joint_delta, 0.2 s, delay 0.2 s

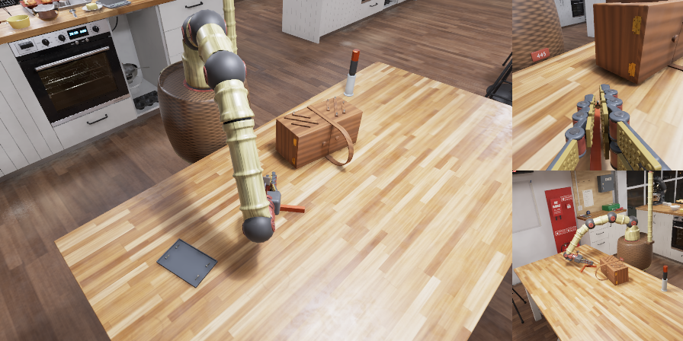R joints 26 70 19 54 25 108 16, 519 -115 816, -60 75 -29, 78 63 0, 6. Torso joints 225. Base. Camera 1090 -684 1587, -55 49 -67, 68 73 -2

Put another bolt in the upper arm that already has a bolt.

R475340551626488371493494
